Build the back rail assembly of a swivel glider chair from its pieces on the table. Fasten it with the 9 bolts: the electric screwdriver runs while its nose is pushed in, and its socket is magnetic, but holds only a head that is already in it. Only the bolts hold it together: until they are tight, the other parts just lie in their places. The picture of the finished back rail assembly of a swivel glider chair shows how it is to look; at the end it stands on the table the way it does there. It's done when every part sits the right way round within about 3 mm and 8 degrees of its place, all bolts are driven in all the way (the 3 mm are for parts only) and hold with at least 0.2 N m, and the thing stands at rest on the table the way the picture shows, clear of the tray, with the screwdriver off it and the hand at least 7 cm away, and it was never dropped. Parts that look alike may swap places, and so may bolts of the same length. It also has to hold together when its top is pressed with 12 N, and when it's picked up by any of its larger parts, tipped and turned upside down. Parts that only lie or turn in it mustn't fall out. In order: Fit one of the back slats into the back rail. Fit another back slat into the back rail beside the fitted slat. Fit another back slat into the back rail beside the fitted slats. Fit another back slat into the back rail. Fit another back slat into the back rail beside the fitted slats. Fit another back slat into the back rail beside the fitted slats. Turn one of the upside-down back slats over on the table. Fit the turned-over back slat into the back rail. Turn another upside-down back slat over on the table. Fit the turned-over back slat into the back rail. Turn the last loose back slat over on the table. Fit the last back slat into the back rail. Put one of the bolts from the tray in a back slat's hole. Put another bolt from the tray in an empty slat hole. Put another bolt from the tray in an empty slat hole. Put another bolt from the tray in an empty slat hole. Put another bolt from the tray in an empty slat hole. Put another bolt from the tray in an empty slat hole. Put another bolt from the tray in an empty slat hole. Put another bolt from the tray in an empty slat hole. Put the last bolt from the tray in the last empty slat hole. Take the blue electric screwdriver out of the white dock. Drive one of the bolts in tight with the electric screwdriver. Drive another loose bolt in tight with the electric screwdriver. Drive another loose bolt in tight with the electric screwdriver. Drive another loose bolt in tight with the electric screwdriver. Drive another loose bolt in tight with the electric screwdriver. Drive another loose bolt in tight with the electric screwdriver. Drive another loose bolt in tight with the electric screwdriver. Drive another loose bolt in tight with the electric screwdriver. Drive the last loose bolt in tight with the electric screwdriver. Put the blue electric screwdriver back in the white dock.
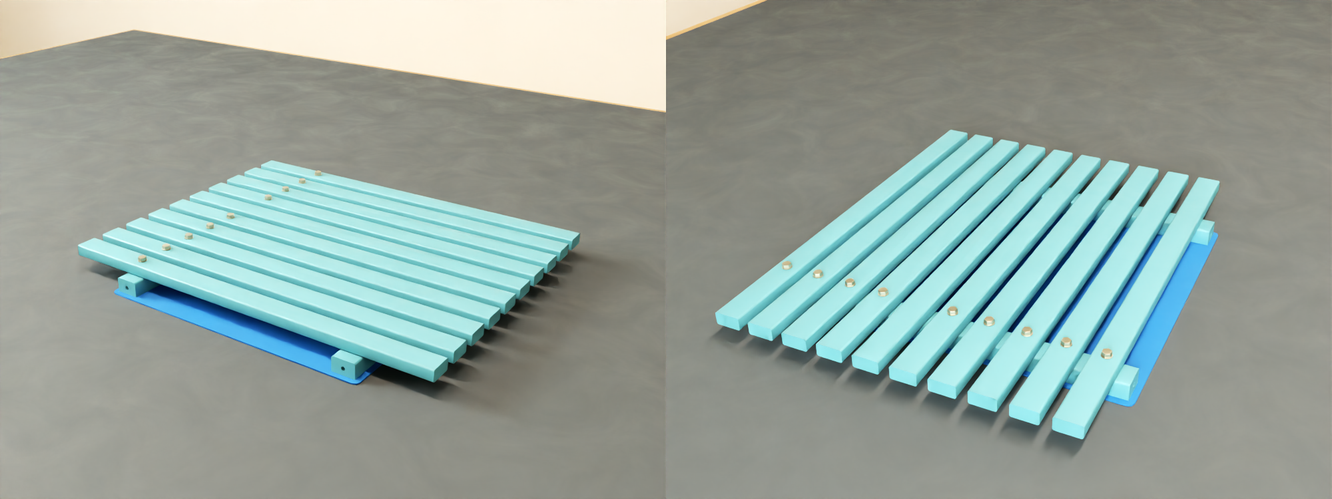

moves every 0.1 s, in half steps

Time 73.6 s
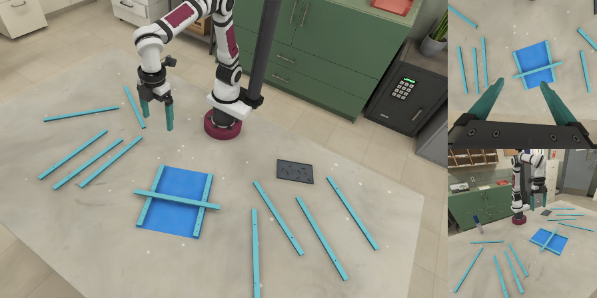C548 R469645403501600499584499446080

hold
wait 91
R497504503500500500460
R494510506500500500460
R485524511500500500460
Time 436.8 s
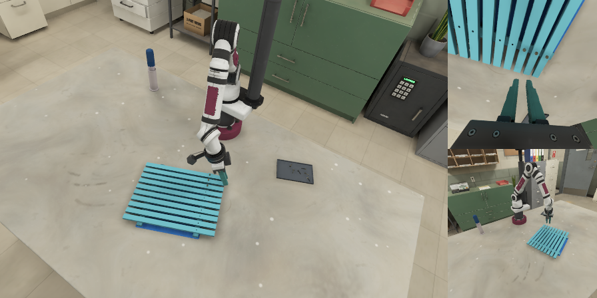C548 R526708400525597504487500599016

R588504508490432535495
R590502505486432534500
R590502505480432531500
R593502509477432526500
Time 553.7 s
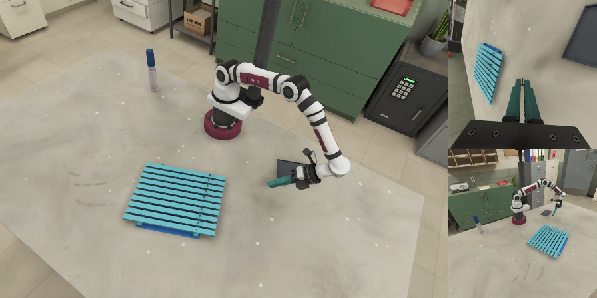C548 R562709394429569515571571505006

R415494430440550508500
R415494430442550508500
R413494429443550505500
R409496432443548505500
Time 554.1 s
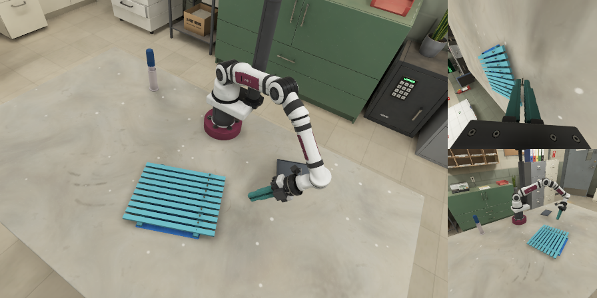C548 R543707379431571512558564450006

R409498436445548505500
R409498436444548503500
R409498436446546502500
R407496437449544504500
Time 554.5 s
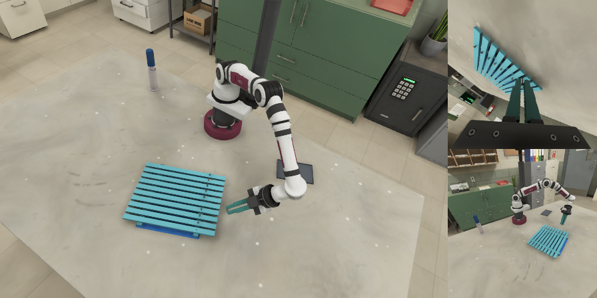C548 R523706365433574508531538413006

R405496440449544504500
R415496449454540502500
R429498461463532501500
R450510474473522502500
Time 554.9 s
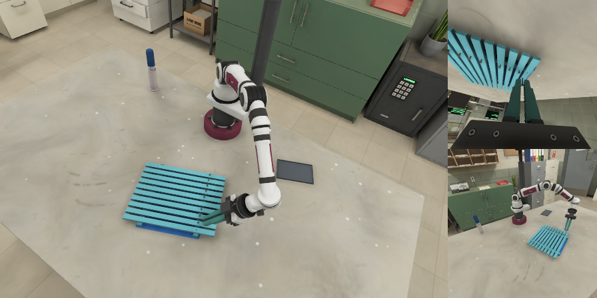C548 R504705354434575504502507400006

R471524486484512503500
R487528493490506501500
R497524497
R499516498
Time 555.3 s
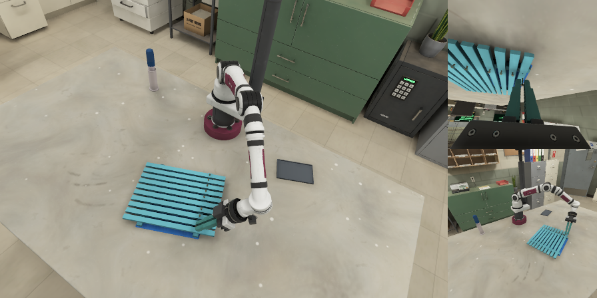C548 R500710352433574502495499400006

hold
hold
hold
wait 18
R501502502
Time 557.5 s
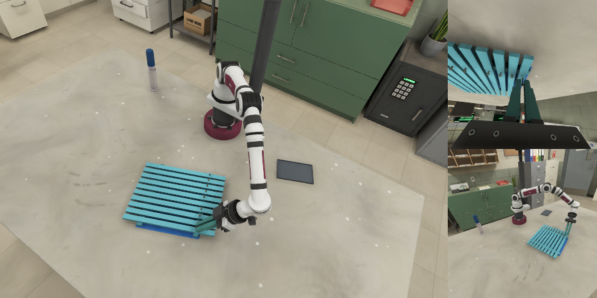C548 R500711352433575502495499400006

R501504502
R503504501
R503504501
R501504502
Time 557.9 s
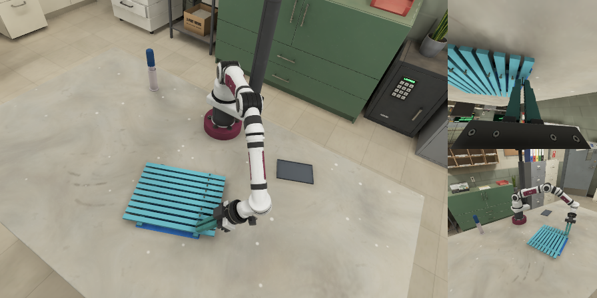C548 R501712352433575502496499400006

R500504500
R500502500
hold
R500500500
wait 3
R501502502
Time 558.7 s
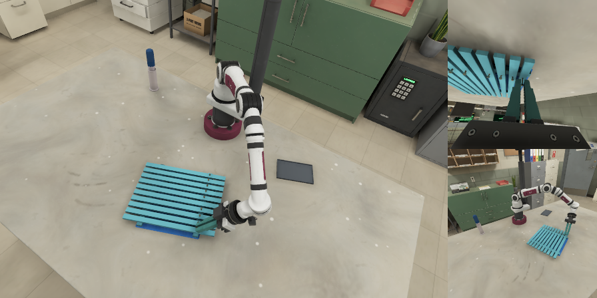C548 R501713352433575502496499400006

hold
hold
R500502500502500499500
hold
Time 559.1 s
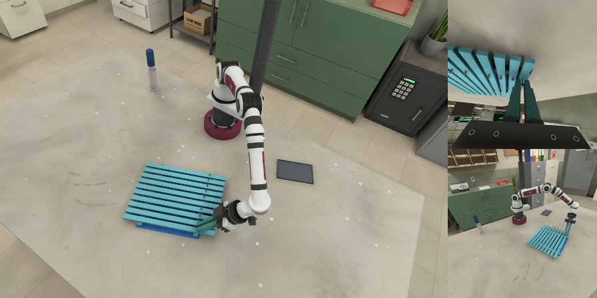C548 R501713352433574502496499400006

hold
R500504500
R500506500
R500506500
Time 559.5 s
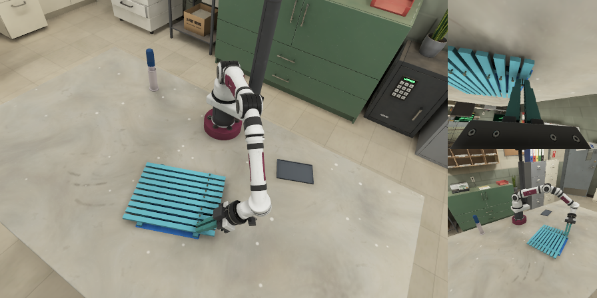C548 R501713352433574503496500400006

hold
R500502500
hold
hold
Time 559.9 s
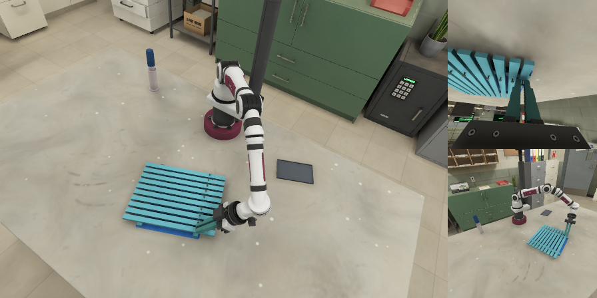C548 R501714352433574503496500400006

hold
hold
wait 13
R500500500500500500515
R500500500500500500507
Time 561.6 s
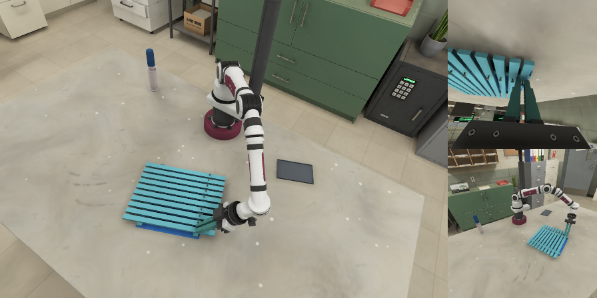C548 R501714352433574503496500400010

hold
hold
hold
hold
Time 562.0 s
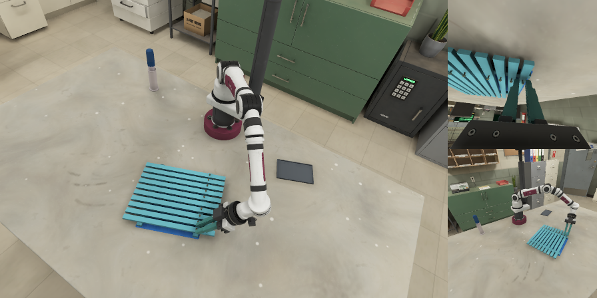C548 R501714352433574503496500400013

hold
hold
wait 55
R500498500
R502488499
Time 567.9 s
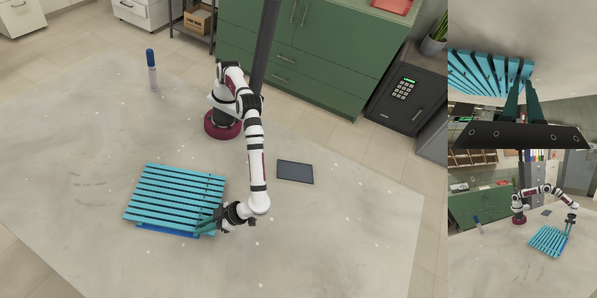C548 R501714352433574503496499400013

R504478501
R499472504500502500500
R493470511500504500500
R477476526499508498500
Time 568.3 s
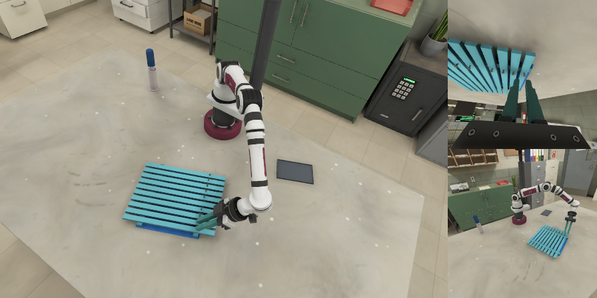C548 R500708354433575503494499400013

R461486542499514498500
R445490559501520497500
R437490572501524496500
R437486579501528496500
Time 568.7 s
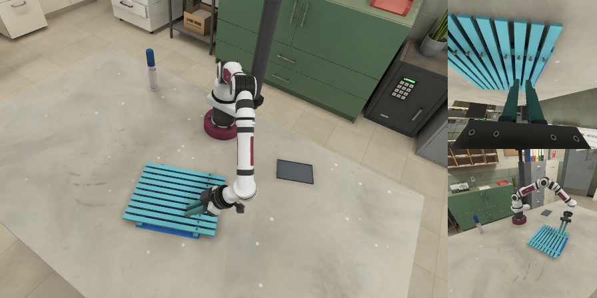C548 R489705366437577511481499402013

R440484582501530496500
R441482586499532496500
R442480589499532496500
R445482593501534496500
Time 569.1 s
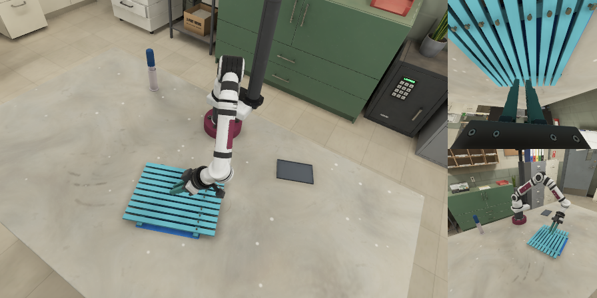C548 R476702384443579523460498408013

R450482593501534496540
R452482595499536496540
R456480594499536496540
R461480596499538496533
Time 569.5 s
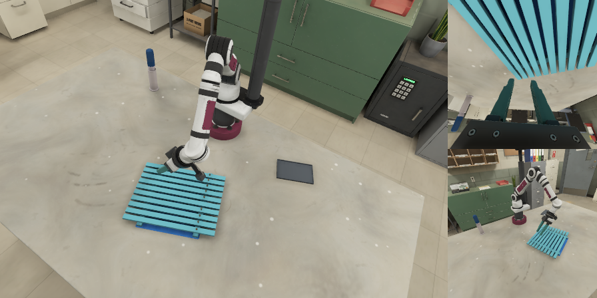C548 R465698404454582535438499421043

R464480597497540497500
R464478597497540497500
R464476599497542497500
R469474600497544497500
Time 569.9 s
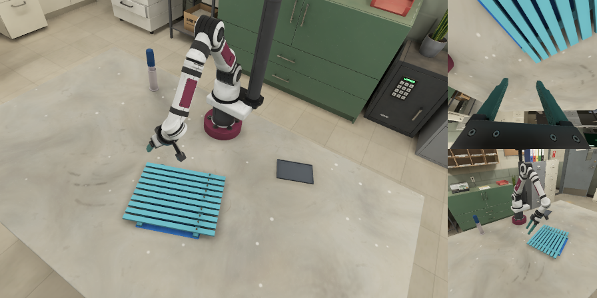C548 R457693426469585543418499443062

R473474601495546497500
R477472600495548497500
R478470597495548497500
R480468596496548499500
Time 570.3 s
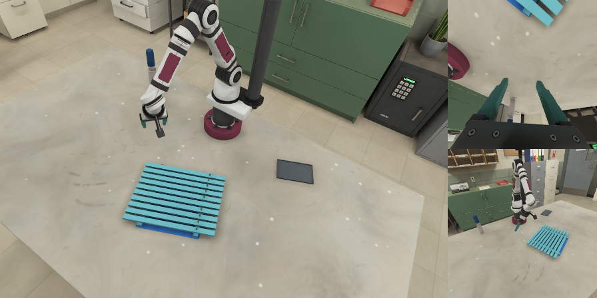C548 R452687447487588546403499474062

R479468595496550499500
R479468595494552500500
R477468593494550502500
R474468592494550502500
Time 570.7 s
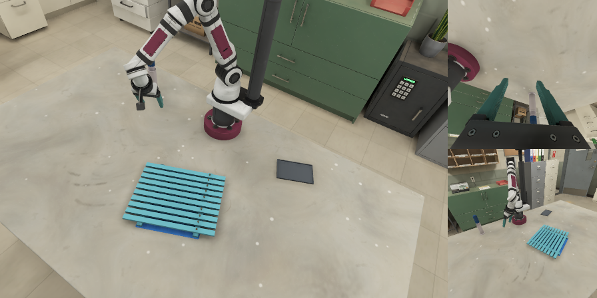C548 R447680468505591541401500512062

R474468592494550502500
R476468596497548503500
R476472596497546503500
R476476598497546503500
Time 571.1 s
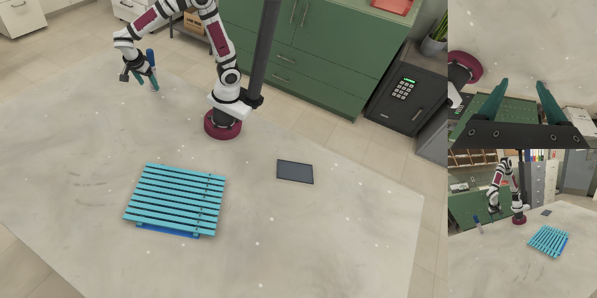C548 R442674489517593532411500546062

R479480599497544505500
R481480598497542505500
R480478596497540505500
R483478598500538506500
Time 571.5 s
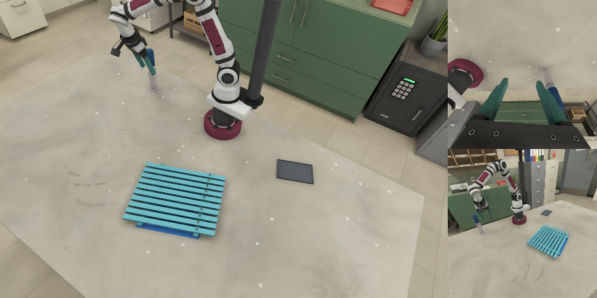C548 R438669510523595521431501572062

R485480599500536506500
R485480599499536504500
R487480598499534504500
R493480590502530506500
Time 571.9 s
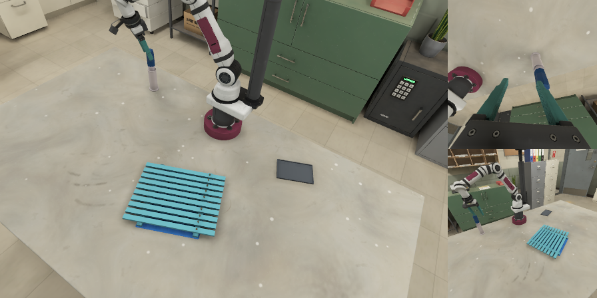C548 R436665531524596512453501588062

R497484576501524504500
R497490558501516504500
R497494539503510501500
R500496519
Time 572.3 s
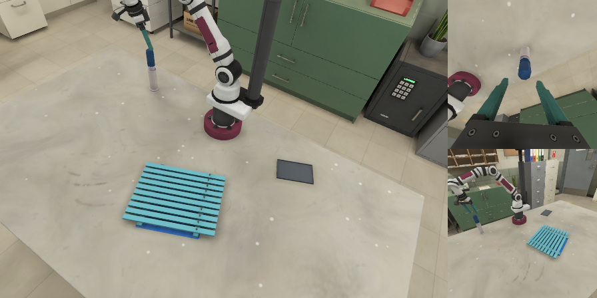C548 R436662544523597508465500594062

R500500506503502501500
hold
hold
hold
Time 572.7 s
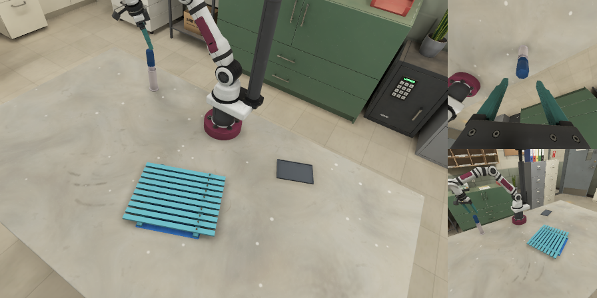C548 R436662544523597509466499594062

hold
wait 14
R500510500500504500500
R502522499500508500500
R502530499500508500500
